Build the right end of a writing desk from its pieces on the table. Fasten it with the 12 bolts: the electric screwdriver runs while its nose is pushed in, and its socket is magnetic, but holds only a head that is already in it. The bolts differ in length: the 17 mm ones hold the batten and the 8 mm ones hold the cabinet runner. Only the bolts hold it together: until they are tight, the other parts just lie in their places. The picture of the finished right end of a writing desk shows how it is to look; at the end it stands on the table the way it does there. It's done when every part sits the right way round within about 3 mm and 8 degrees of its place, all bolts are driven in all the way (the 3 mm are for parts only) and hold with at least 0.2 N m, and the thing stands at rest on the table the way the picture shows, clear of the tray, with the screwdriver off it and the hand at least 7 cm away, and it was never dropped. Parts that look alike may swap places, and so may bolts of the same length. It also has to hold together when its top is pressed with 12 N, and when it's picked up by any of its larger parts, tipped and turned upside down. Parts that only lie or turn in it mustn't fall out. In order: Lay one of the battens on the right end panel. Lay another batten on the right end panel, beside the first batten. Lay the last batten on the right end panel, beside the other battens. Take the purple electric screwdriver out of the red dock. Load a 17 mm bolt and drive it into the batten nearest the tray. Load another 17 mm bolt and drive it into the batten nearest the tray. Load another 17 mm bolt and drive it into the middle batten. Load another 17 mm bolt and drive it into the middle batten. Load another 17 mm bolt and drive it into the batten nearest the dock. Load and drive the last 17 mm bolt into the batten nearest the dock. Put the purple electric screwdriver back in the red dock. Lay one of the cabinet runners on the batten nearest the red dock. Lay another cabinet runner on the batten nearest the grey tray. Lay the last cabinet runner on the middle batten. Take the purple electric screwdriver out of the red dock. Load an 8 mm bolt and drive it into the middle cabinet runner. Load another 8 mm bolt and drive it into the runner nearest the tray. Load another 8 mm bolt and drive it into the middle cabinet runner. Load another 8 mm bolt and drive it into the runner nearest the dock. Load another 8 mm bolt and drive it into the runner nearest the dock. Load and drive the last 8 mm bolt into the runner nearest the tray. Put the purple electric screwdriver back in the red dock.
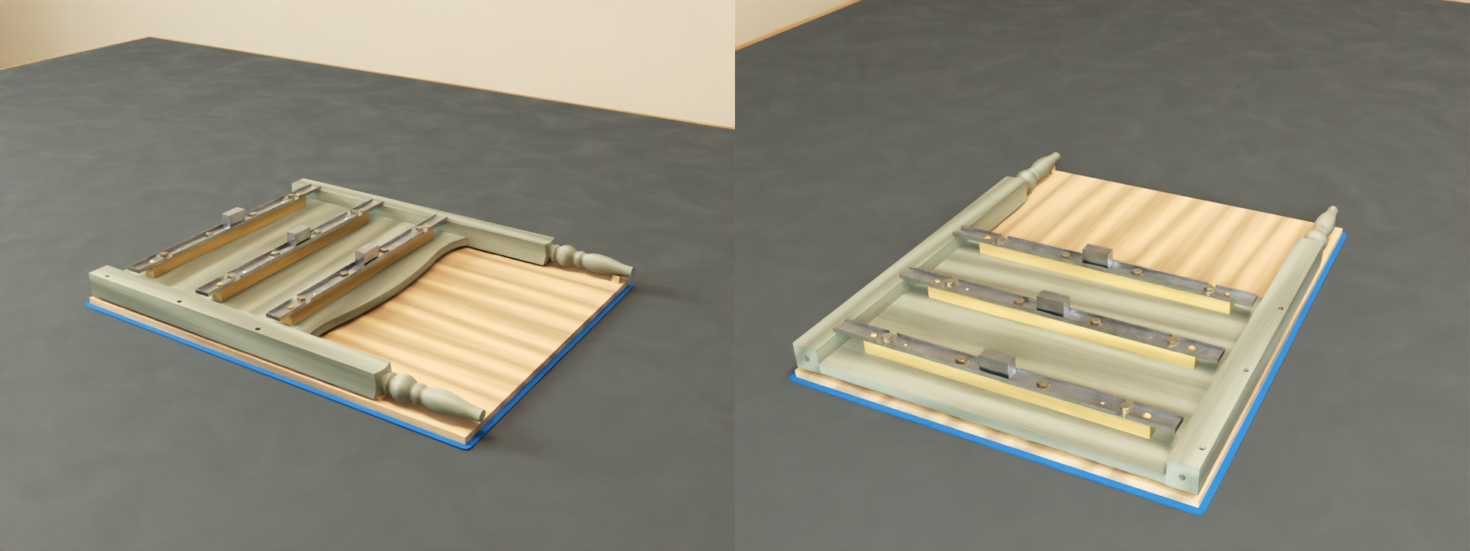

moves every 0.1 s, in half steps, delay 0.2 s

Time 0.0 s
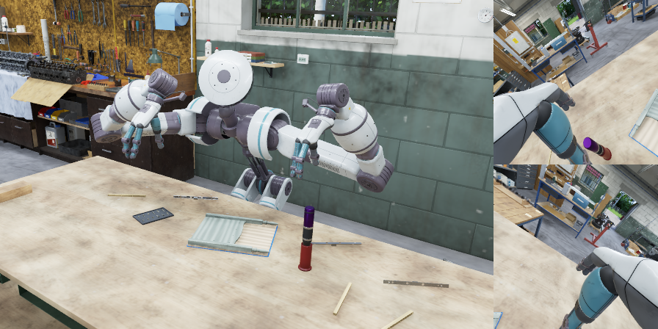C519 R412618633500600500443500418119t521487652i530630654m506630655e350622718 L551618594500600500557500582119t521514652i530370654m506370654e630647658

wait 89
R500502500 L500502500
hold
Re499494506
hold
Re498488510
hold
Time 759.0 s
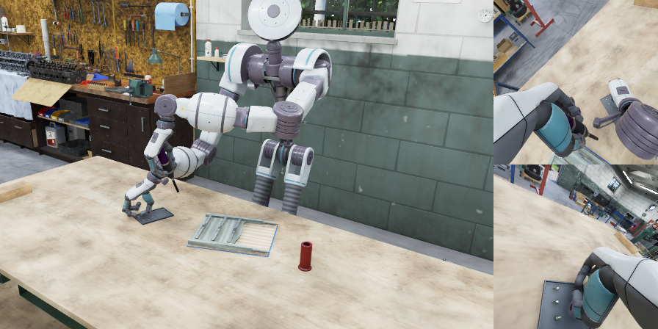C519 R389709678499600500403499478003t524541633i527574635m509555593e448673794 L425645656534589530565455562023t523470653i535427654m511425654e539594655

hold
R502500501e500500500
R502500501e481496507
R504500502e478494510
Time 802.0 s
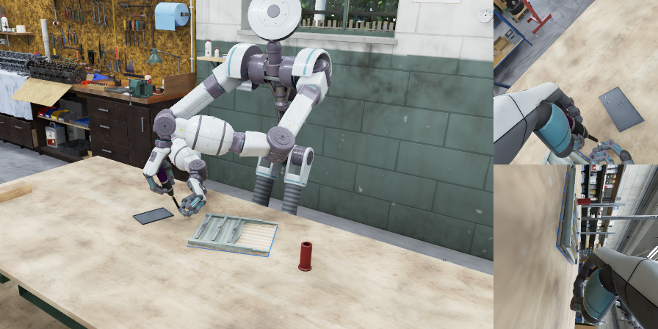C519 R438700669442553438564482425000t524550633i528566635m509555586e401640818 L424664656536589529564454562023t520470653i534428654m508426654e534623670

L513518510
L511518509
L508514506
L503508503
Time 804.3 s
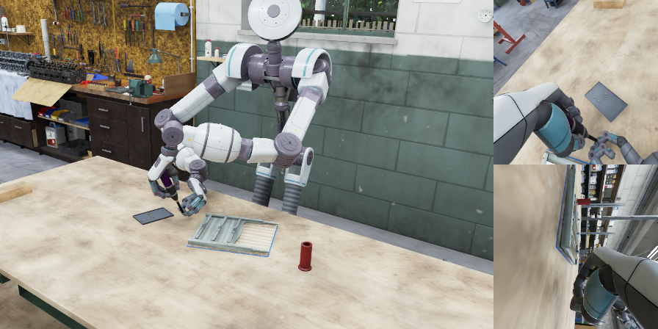C519 R438700669442553438564482425000t524550633i528566635m509555586e401640818 L427670660536590526584457533023t521470653i533428654m508426654e541629670

L497500503513534510500
L500500500512534512500
L501498498512534512500
L503498499512534512500
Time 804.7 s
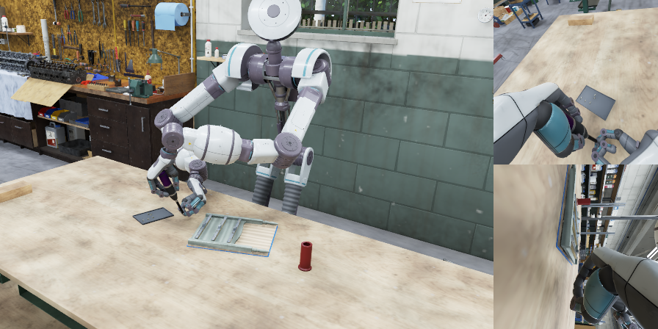C519 R438700669442553438564482425000t524550633i528566635m509555586e401640818 L426670661535590524593463503023t521470653i533428654m508426654e540629670

L504496500512534512500
L504498502506518507500
Rt501505497 L501498503497490497500
Ri501496499m500500499 L499498502492472490500
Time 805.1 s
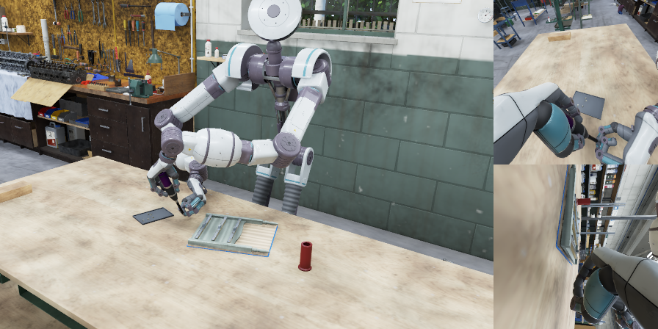C519 R438700669442553438564482425000t524550633i528566635m509555586e401640818 L427670661533591523593472478023t521470653i533428654m508426654e539628671

Rt501506496i501496498m500500498 L498500499490466489500
L499500497489464491500
Rm500500498 L501500498487464490500
Rt501504498i500498500m500500499 L501500498487466490500
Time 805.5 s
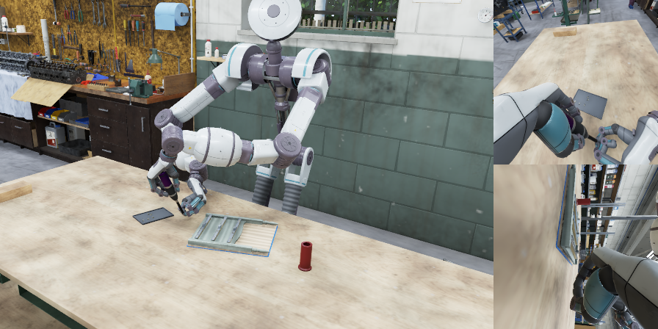C519 R438700669442553438564482425000t524550633i528566635m509555585e401640818 L427670661535591525594465498023t521470653i533428654m508426654e540629671

Rm500500501 L501500498490466489500
R498500499 L501502498490466489500
Rt500504497m500500502 L501502498488466488500
Ri500498499 L501500498488466488500t504464488
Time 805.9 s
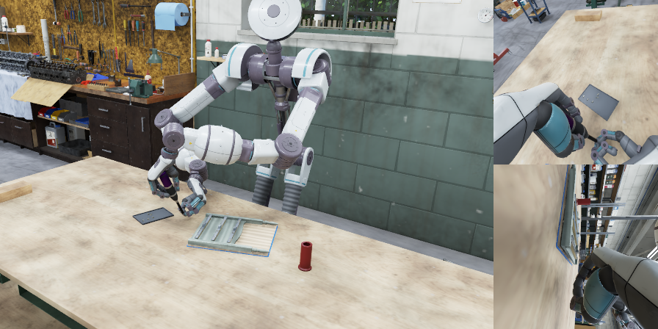C519 R438700669442553438564482425000t524550633i528565635m509555584e401640818 L427670660535590526589459521023t521470653i533428654m508426654e541629670

Ri500499499 L501498498490466489500
L501500498490466489500
R500500500m500500501 L503500499488466488500
hold
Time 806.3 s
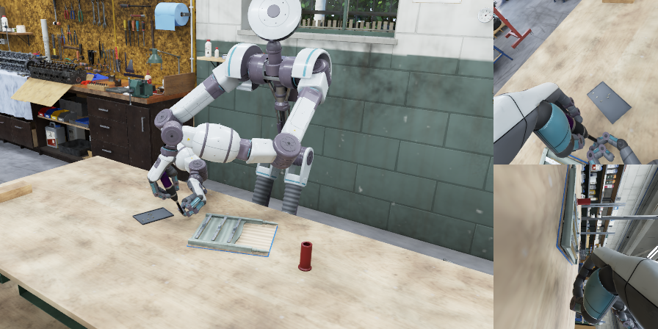C519 R438701669442553438564482425000t524550633i528566635m509555586e401640818 L427670660536589528575455548023t520470653i533428654m508426654e539629671

Ri500498500 L499500502502508501500
Rt500505497i500497499 L501498503509528509500
Rm500500499 L501498503511534509500
Rt501506497i501496499m500500498 L500500504511536509500
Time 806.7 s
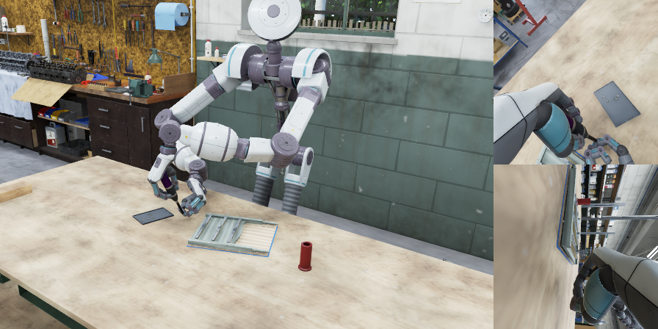C519 R438701669442553438564482425000t524550633i528566635m509555587e401641818 L427670660536589528571454554023t520470653i533428654m508426654e539629671

Rm500500497 L500498504512534512500
Rt500504498i500498500m500500499 L501498503511526509500
L502500501
Rm500500502 L502500501502504501500
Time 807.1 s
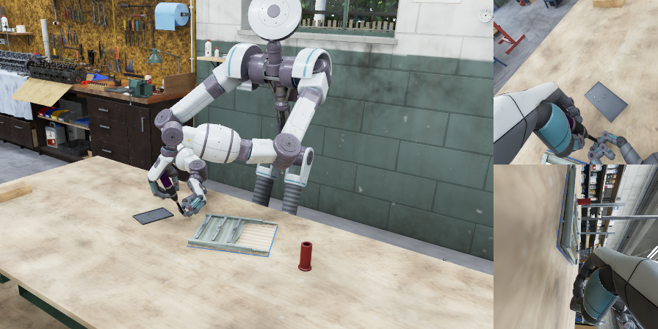C519 R438701669442553438564482425000t524550633i528565635m509555584e401641818 L427670660535590526585458531023t520470653i533428654m508426654e541630671

Rt501505497i501498499
Rt501506496m499500500
Ri501497498m500500499
Rt500507496i500496498m500500498
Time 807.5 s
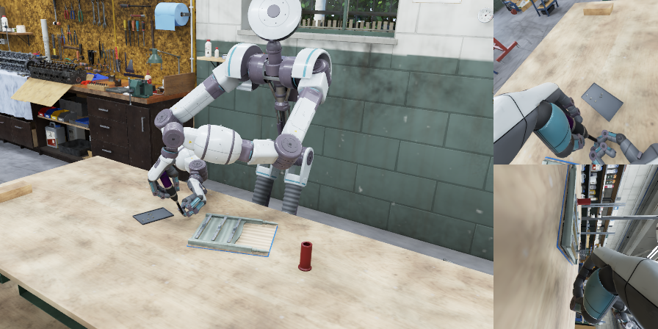C519 R438701669442553438564482425000t524550633i528565635m509555586e401641818 L427670660535590526587458527023t520470653i533428654m508426654e541630671

Rm500500498
Rt501508496m500500498 L500496500499494497500
Rt501508495i501495497m500500498 L499494497495488496500
Rt501509495i501494497 L497490497493480492500
Rt501506497i501497499 L498484495492472490500
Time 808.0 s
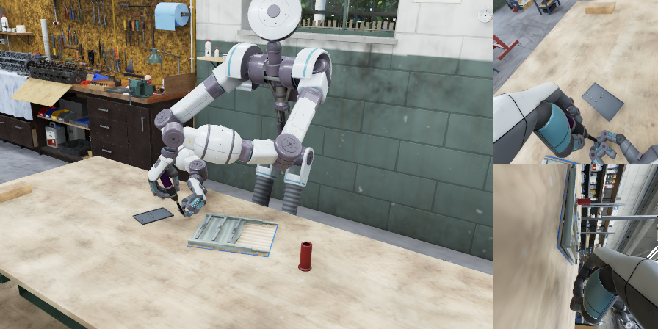C519 R438700669442553438564482425000t524550633i528566635m509555583e401641818 L427670660535590526585457531023t520470653i533428654m508426654e540630671

Rt501504498i500499500m500500501 L497480492492468490500
Rm500500502 L495478491490468489500
Rm500500503 L493480492491472491500e482474492
Rm500500503 L489480491493476492500e483460484
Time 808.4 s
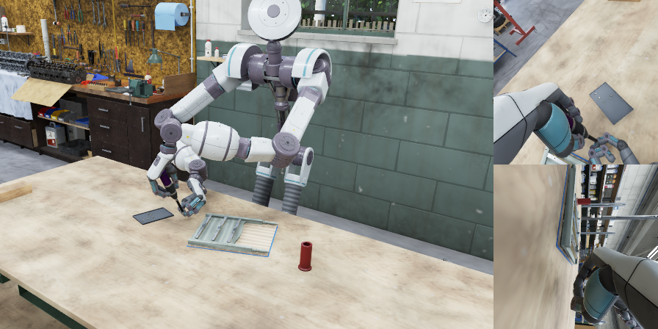C519 R438701669442553438564482425000t523550633i528566635m509555583e401640818 L426667658536589529572454552023t520470653i533428654m508426654e537628671

L489480486494486493500
L488482488497494497500
Rm500500501 L493490492
Lt503464488
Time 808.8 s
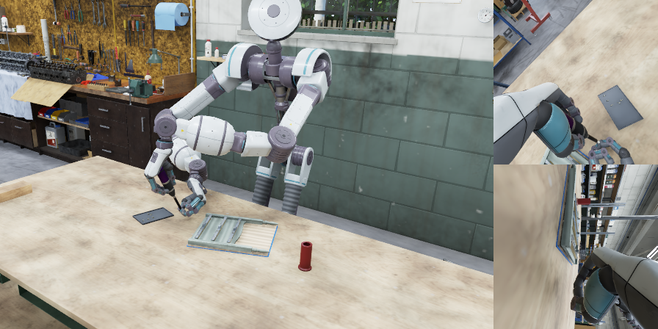C519 R438701669442553438564482425000t523550633i528566635m509555586e401640818 L424664656537588530563453561023t520470653i533428654m508426654e534621669

hold
hold
hold
hold
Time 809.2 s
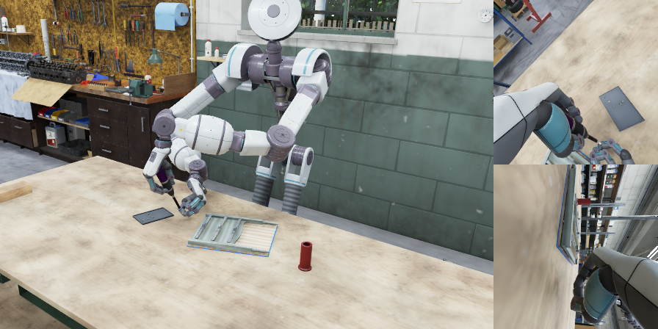C519 R438701669442553438564482425000t523550633i528566635m509554586e401640818 L424663656536588530563453562023t520470653i533428654m508426654e533621669

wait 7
L502500501
L505506504
L508514510
L511522514
L511522514t504464487
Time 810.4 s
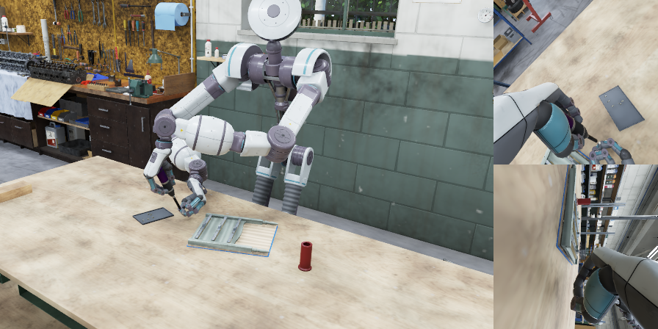C519 R438701669442553438564482425000t523550633i528566635m509554586e401640818 L424664656536588530563453562023t520470653i533428654m508426654e534622669

L508516510e512508499
L504512506
L503510503t504464488
L503508503
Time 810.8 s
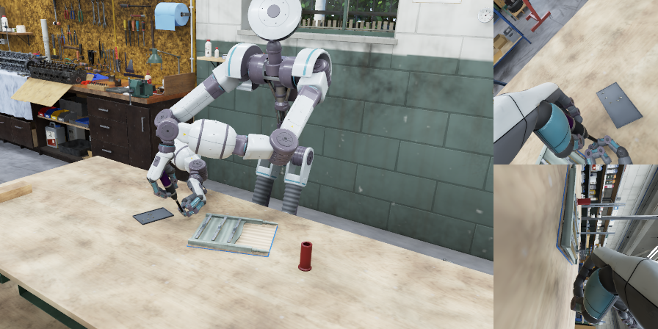C519 R438701669442553438564482425000t523550633i528566635m509554586e401640818 L426669659536588529564454562023t520470653i533428654m508426654e537625669

hold
L502502501
Rt501504497 L502502501
hold
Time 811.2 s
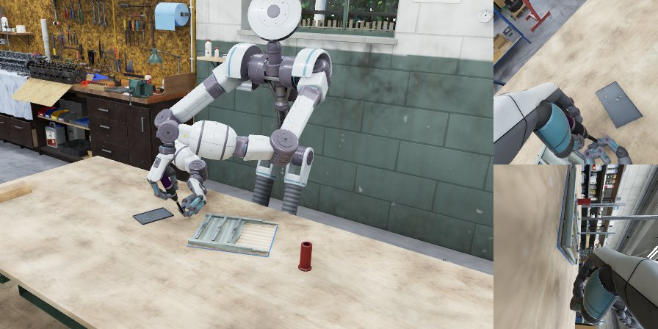C519 R438701669442553438564482425000t524550633i528566635m509555587e401641818 L427670659536588529564453562023t520470653i533428654m508426654e537625670

hold
hold
hold
hold
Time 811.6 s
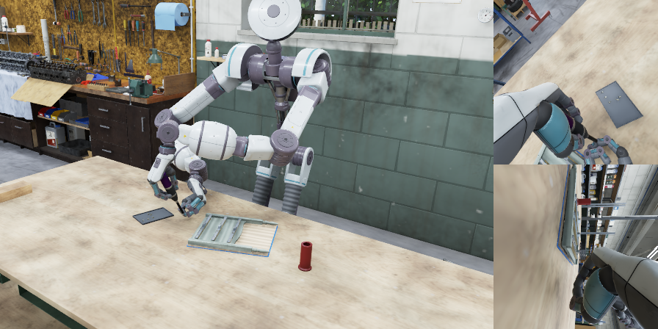C519 R438701669442553438564482425000t525550633i528566635m509555587e401641818 L427670659536588530564453562023t520470653i533428654m508426654e537626670

L500500500
L500500500505512504500t505464488
L502498501507526508500
L503498503510532511500
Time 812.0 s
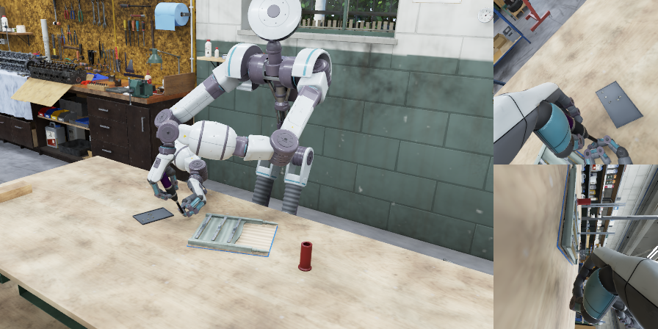C519 R438701669442553438564482425000t525550633i528566635m509555587e401641818 L426670659536588529566453559023t520470653i533428654m508426654e538626670

L504496506510534511500
L504496506512534512500
Ri501497499 L501496507512534512500
Rt500505497i501496498m500500499 L499498508512534512500
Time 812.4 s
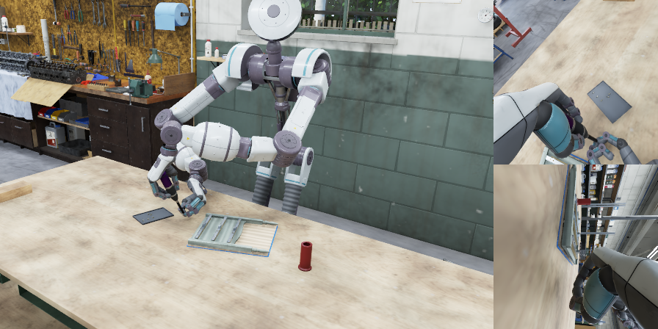C519 R438701669442553438564482425000t525550633i528566636m509555587e401641818 L427670660536589527582456537023t520470653i533428654m508426654e541627669

Rt500506497m500500498 L495498506512534512500
Rt499505497 L497498503513534510500
Rt499504498i500498499 L497498501511534509500
Rm500500501 L500500500510534511500
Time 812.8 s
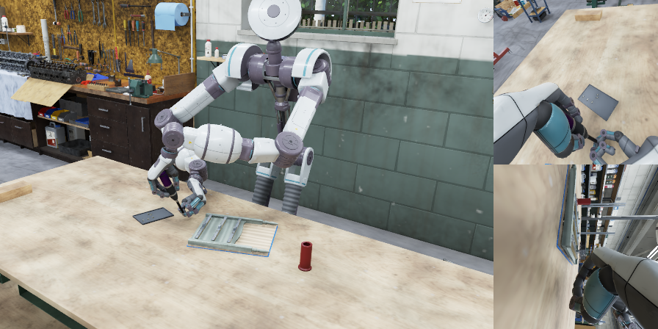C519 R438701669442553438564482425000t525550633i528566635m509555585e401641818 L426670661535590525591461512023t520470653i533428654m508426654e541627669

L503500499512534512500
L504498500512534512500
Rm500500501 L505496502511532509500
L503498503503510503500
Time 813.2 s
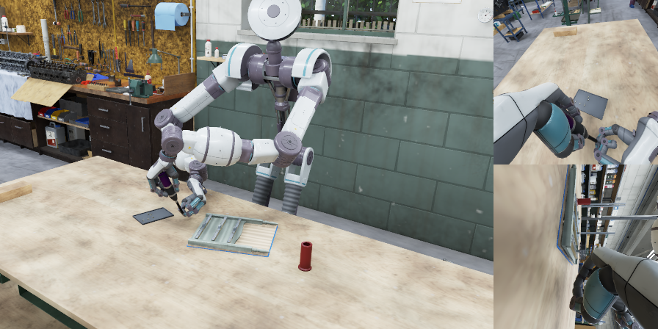C519 R438701669442553438564482425000t525550633i528566635m509554586e401641818 L427670661534591524594468488023t520470653i533428654m508426654e540627669

L499500502495484496500
L500500500492468490500m500517492
L501500498490464489500
L501500498488464488500
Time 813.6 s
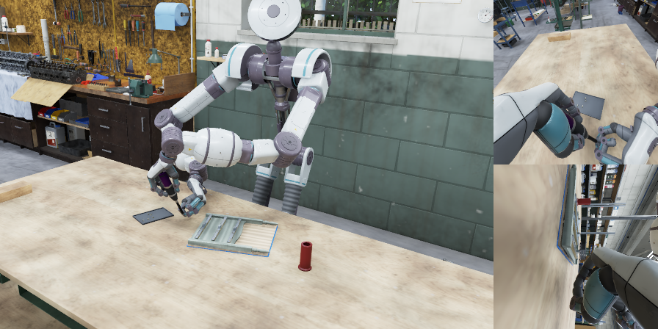C519 R438701669442553438564482425000t525550633i528566635m509554586e401641818 L427670661534591524594468490023t520470653i533428654m508426654e540627669

L499502497488466488500
L498502499490466489500
L501500498490464489500m499517492
L501500498488464488500
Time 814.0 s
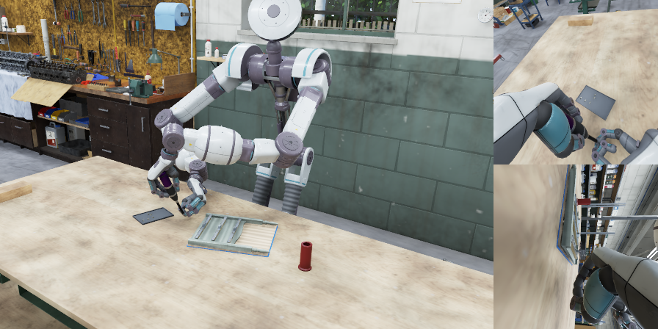C519 R438701669442553438564482425000t524550633i528566635m509554586e401641818 L427670660535590525590460516023t520470653i534428654m509426654e541628669

L501500498488464488500
L500500500490466489500
L499500497490466489500
L501500498488464488500
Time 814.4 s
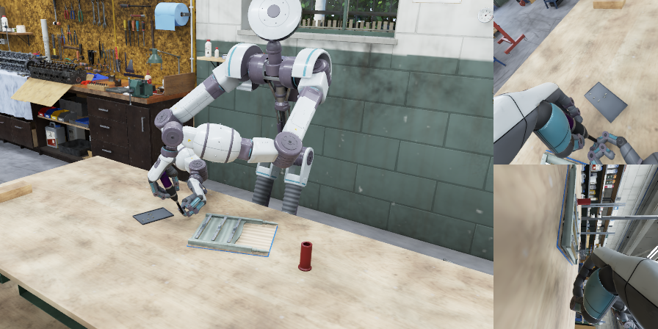C519 R438701669442553438564482425000t524550633i528566635m509554586e401641818 L427670660535589528580456541023t520470653i534428654m508426654e540628670

L501500498490466489500
L500500500496488494500
Ri500497499 L501500503505516502500
Rt500505497m500500499 L500498504509530509500
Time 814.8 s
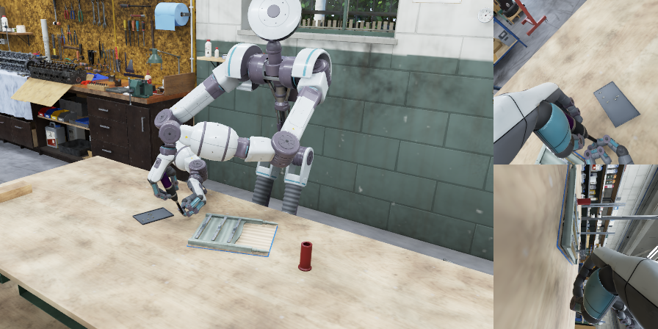C519 R438701669442553438564482425000t524550633i528566635m509554586e401641818 L427671659536589529567454558023t520470653i534428654m508426654e538627670

Ri501496499 L500498504510534511500
Rt500506496i501496498m500500498 L500498504512534512500
Rm500500498 L501498503513534510500
Rt500504497i500498499m500500499 L501500503508522506500
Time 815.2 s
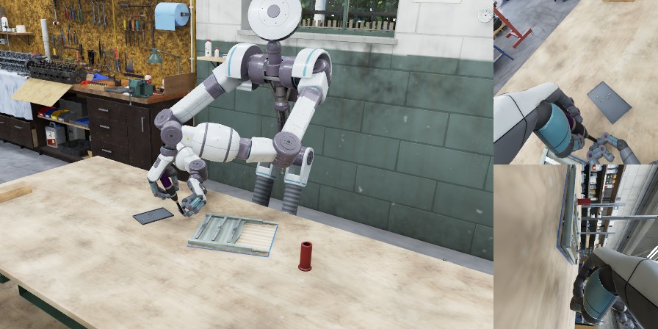C519 R438701669442553438564482425000t524550633i528566635m509554586e401641818 L427670660536589527580456540023t520470653i534428654m508426654e540628670

Rt500504498m500500501
L501500503502502501500
hold
Rt500505497i500497499
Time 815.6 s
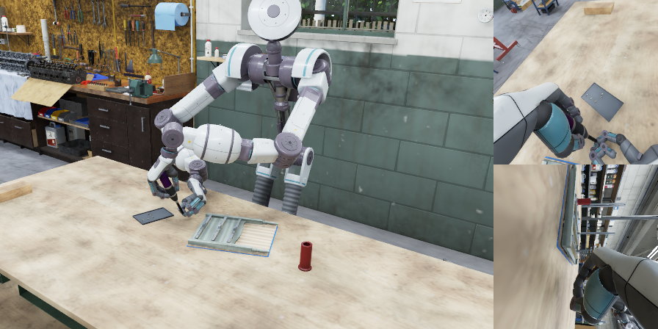C519 R438701669442553438564482425000t524550633i528566635m509554585e401641818 L426670660536590526587458527023t520470653i534428654m508426654e541628670

Rt501506497i501497499m500500499
Ri501496498 Le468572571
Rt501507496m500500498 L502498501501498498500
Rt500506497i500497499 L501502503498490495500e486526527
Rt500506496i500496498 L499488493492484494500e500482485
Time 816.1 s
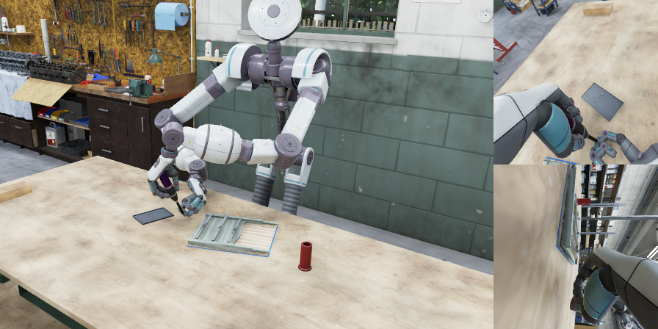C519 R438700669442552438564482425000t524550633i528566635m509554585e401640818 L426670660535590526587459527023t520470653i534428654m508426654e539633674

Rt500504498i500498500 L499488493493476492500e499472478
Rm500500502 L499486493492470490500e498464475
L494478493492470490500e493458473
R499498502t501503499i500497498 L493480492492470490500e489456475
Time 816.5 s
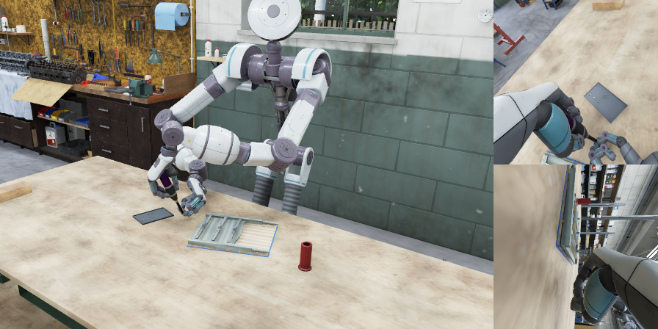C519 R438701669442553438564482425000t523550633i528566635m509554583e401641818 L427669659536589528580456540023t520470653i534428654m508426654e537633674

R501502503i501497498m500500502 L493484490492472490500e488460479
Rt501503499m500500501 L492480488493478492500
Rt501504499i501496498m499500500 L491482487495488496500
Rt501504498m500500498 L492488490
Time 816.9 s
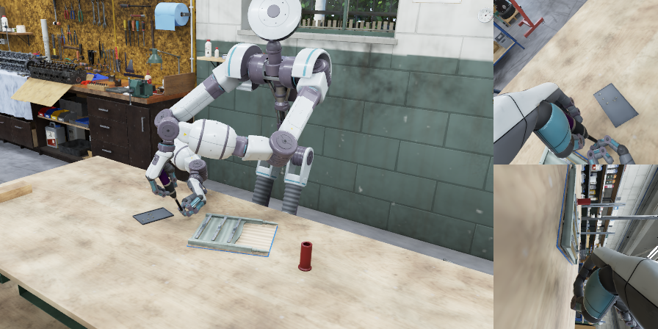C519 R438701669442553438564482425000t524552632i528565635m509554586e401640818 L425666658536588529566453559023t520470653i534428654m508426654e535625670

Rt501504498i500495497
hold
Ri501495497m500500499
Rt501505498
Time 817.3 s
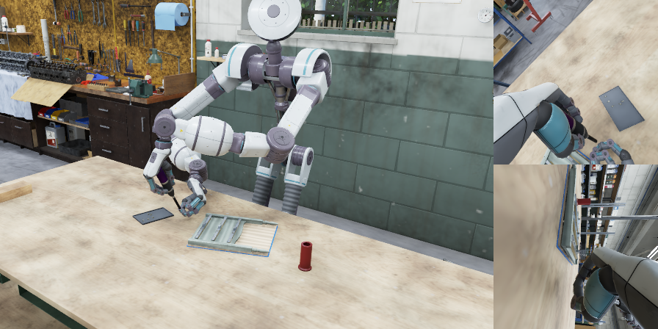C519 R438701669442553438564482425000t524552632i528565635m509554584e401641818 L424664656536588530563453562023t520470653i534428654m508426654e533623670

Ri501494497m500500499
Rt501506497m500501498 L498498499
hold
Rt501505498i501495497
Li496519492
hold
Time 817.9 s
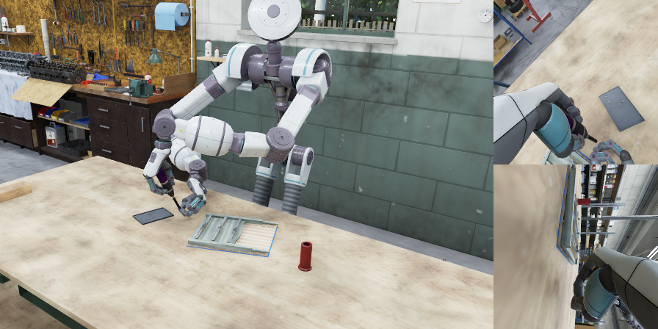C519 R438701669442553438564482425000t523552633i528564635m509555582e401641818 L424664656536588530563453562023t520470653i534428654m508426654e533623670

Rm500499501
hold
hold
hold
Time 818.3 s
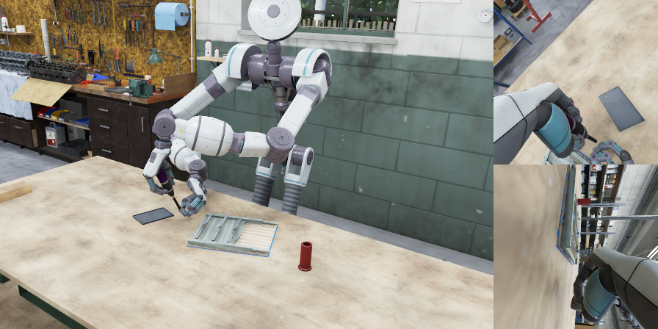C519 R438701669442553438564482425000t523552633i528564635m509555583e401641818 L424664656536588530563453562023t520470653i533428654m508426654e533623670

hold
Li497519493
hold
hold
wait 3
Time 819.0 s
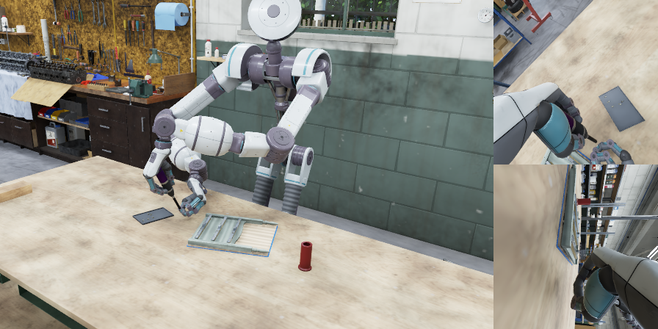C519 R438701669442553438564482425000t523552633i528564635m509554583e401641818 L424664656536588530563453562023t521470653i533427655m508426654e533623670

Lt504463488
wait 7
Lt503464488
hold
hold
hold
hold
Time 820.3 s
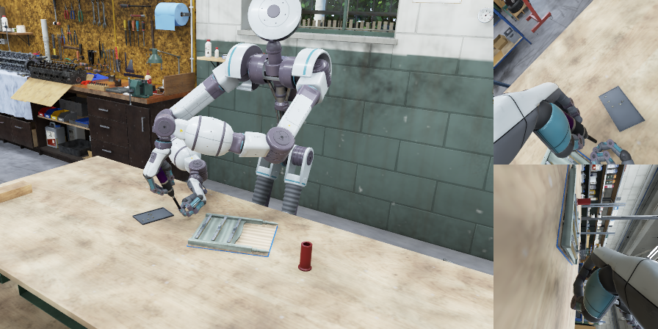C519 R438701669442553438564482425000t523552633i528564635m509554583e401641818 L424664656536588530563453562023t520470653i532428655m508426654e533623670

hold
hold
hold
hold
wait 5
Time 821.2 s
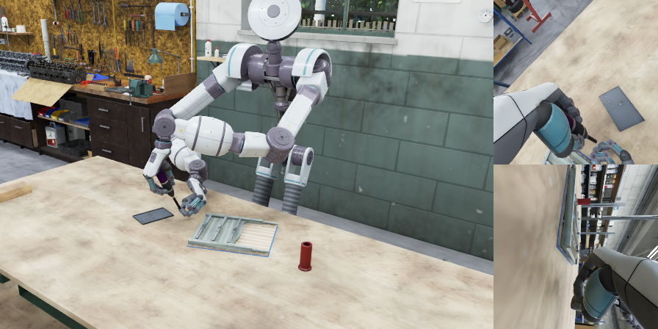C519 R438701669442553438564482425000t523552633i528564635m509554583e401641818 L424664656536588530563453562023t520470653i532428655m508426654e533623670

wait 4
R502498501 L500494500
R506494505502500501500t501501499i500499498m500500503 L504484502e505486489
R512488512504500502500t501495500i500505499m500501505 L506470501e510474478
R512480517510500507500t501492501i499508500m500500505 L513450501e517454466
R510478518517500512500 L521438503e525444459
R502478514527500519500t500495501m500500506 L536432503498498504500
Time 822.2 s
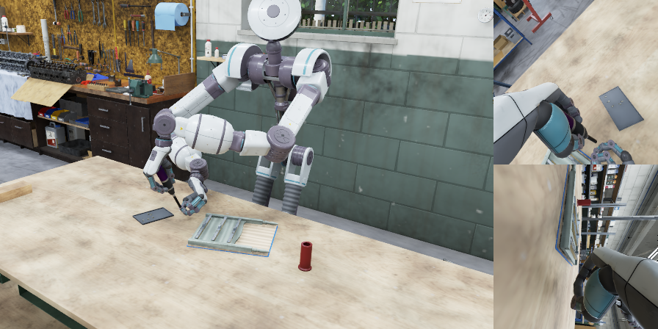C519 R439699670442553439564484425000t524552632i528566635m509554585e400640818 L424661656536588529564454562023t520470653i532428655m508426654e534621668

R495486511538500524500m500500503 L552446506495498506500e560486470
R487486505545502527500m500500503 L572468511491500511500
R482486501549500529500m500500501 L587484511489500515500
R482492501549498527500 L599510514486500516500
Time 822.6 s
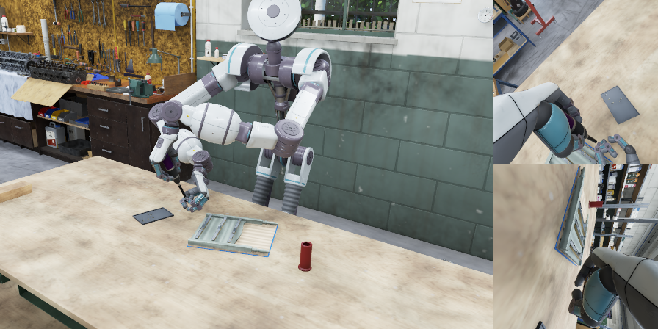C519 R439695674433555450565510424000t524544633i527573635m509554592e393627806 L433648657533591526565458564023t520470653i532428655m508426654e547614659

R478490499550496525500 L603516516485500518500
R478488501550494520500e495438414 L602520518485500519500
R479488502552490517500 L600524517485500519500i498518492
R478488501551486512500 L598528516485500518500e635516508
